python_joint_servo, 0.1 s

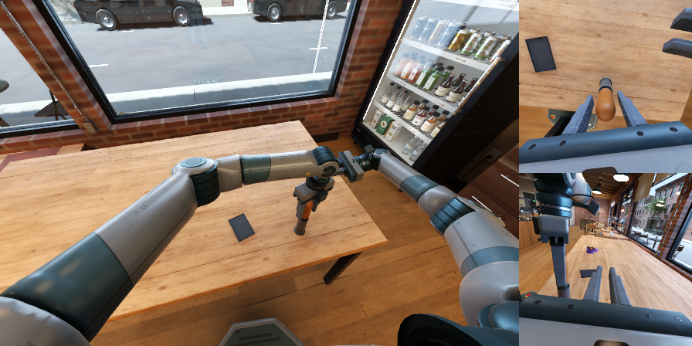R joints 44 47 -49 57 143 -85 77, 632 -298 224, 1 98 -18, 100 0 0, 17. L joints 70 -15 -91 72 -110 89 -70, 504 -237 157, 1 1 -100, 38 -93 0, 56. Torso joints 819. Base. Camera 136 -14 785, 68 -9 -73, -13 -99 0
right.servo_j([0.764, 0.814, -0.856, 0.996, 2.501, -1.486, 1.350])
right.gripper.move(0.017)
left.servo_j([1.227, -0.257, -1.581, 1.264, -1.920, 1.549, -1.224])
left.gripper.move(0.056)
torso.move(0.819)
base.move(0.000, 0.000, 0.000)

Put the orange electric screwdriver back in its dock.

right.servo_j([0.765, 0.814, -0.856, 0.996, 2.500, -1.486, 1.348])
left.servo_j([1.232, -0.256, -1.577, 1.268, -1.915, 1.554, -1.222])
